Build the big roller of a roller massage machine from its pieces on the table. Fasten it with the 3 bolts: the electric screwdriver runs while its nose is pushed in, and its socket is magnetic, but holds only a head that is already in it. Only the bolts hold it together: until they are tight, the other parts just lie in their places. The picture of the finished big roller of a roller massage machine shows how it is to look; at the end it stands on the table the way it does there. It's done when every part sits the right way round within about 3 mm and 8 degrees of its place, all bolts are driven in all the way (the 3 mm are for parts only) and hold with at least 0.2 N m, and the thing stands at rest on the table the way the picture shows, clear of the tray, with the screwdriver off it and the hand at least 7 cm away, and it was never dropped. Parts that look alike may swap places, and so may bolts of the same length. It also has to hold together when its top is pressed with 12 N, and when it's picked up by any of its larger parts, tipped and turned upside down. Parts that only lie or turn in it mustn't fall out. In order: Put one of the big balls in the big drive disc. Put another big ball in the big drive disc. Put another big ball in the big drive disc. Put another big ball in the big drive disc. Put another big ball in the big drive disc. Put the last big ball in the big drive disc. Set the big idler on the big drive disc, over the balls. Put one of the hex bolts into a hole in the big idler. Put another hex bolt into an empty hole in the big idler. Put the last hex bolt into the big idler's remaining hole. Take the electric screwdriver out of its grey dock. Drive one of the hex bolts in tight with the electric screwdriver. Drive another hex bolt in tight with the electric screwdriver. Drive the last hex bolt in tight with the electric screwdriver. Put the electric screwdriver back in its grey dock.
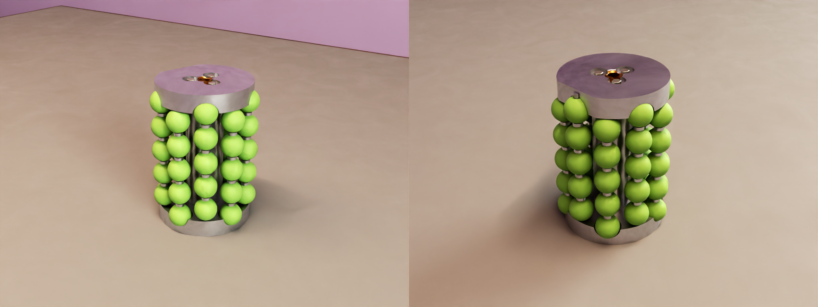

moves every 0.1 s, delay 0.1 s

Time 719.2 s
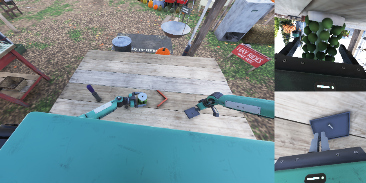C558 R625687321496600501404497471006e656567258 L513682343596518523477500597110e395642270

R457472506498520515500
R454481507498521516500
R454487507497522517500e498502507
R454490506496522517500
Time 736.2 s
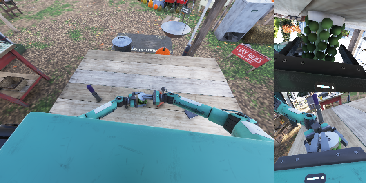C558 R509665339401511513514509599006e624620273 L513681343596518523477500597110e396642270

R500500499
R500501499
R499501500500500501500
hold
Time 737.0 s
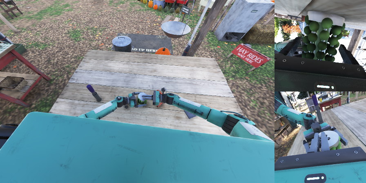C558 R509666339401509514514509599006e623621272 L513681343596518523477500597110e396642270

hold
hold
R499501499500500501500
hold
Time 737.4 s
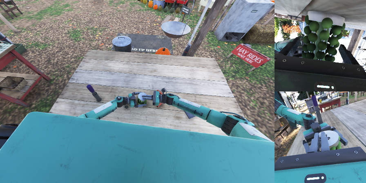C558 R509667339401508514515509598006e622622271 L513681343596518523477500597110e396642270

R499502499
R499501499500500501500
R500501499
hold
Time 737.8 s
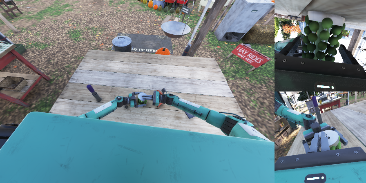C558 R509667339401506515515509598006e622623271 L513681343596518523477500597110e396642270

hold
R500500500500501500500
hold
hold
R500499499500500500500
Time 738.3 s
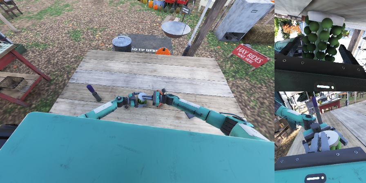C558 R509667339401506515516509598006e622623270 L513681343596518523477500597110e396642270

hold
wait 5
R500499499500500500515
R500499499500500500507
hold
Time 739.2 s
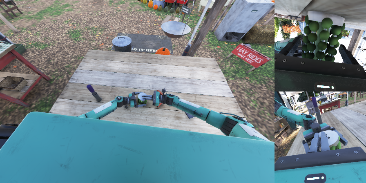C558 R509667339401506515516509598016e622623270 L513681343596518523477500597110e396642270

hold
hold
hold
hold
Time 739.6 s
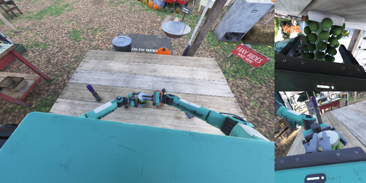C558 R509667339401506515516509598013e622623270 L513681343596518523477500597110e396642270

hold
hold
hold
hold
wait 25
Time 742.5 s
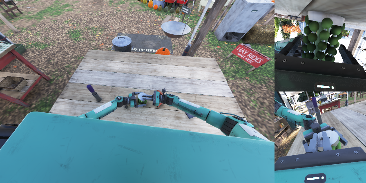C558 R509667339401506515516509598013e622623270 L513681343596518523477500597110e396642270

hold
hold
hold
hold
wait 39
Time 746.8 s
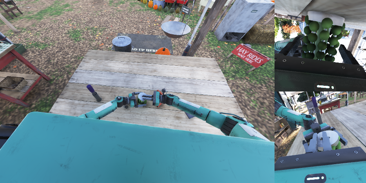C558 R509667339401506515516509598013e622623270 L513681343596518523477500597110e396642270

hold
hold
hold
hold
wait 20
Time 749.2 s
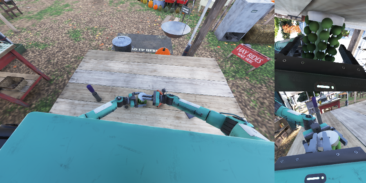C558 R509667339401506515516509598013e622623270 L513681343596518523477500597110e396642270

hold
hold
hold
hold
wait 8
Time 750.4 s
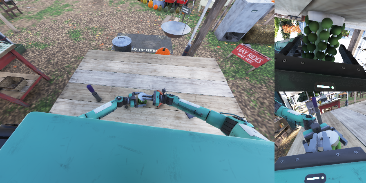C558 R509667339401506515516509598013e622623270 L513681343596518523477500597110e396642270

hold
hold
hold
hold
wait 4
